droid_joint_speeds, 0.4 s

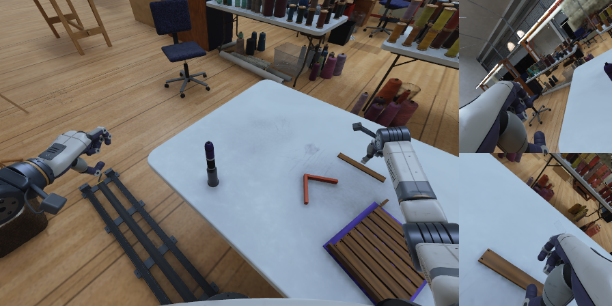R joints 29 39 -4 62 14 -64 37, 608 -592 66, 0 0 -100, 68 -73 0, 27, tips 16 18 106, 16 76 108, 7 44 74, -10 40 66, -21 39 60. L joints -23 55 24 137 53 -39 11, 469 300 301, 54 -20 -82, -77 28 -57, 27, tips 16 -18 106, 16 -76 107, 6 -43 75, -10 -40 66, -21 -39 59. Torso joints 736. Base. Head -3 49. Camera 127 -4 684, 65 -3 -76, -5 -100 0

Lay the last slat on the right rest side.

[0.03, -0.09, -0.03, -0.36, -0.06, 0.32, -0.01, 0.72, 0.000, 0.000, 0.000, 0.000, 0.000, 0.000, 0.000, 0.000, 0.000, 0.000, 0.000, 0.000, 0.000, 0.000, 0.000, 0.00, 0.00, 0.00, 0.00, 0.00, 0.00, 0.00, 0.72, 0.000, 0.000, 0.000, 0.000, 0.000, 0.000, 0.000, 0.000, 0.000, 0.000, 0.000, 0.000, 0.000, 0.000, 0.000, 0.000, 0.000, 0.000, 0.000, 0.00, 0.00]
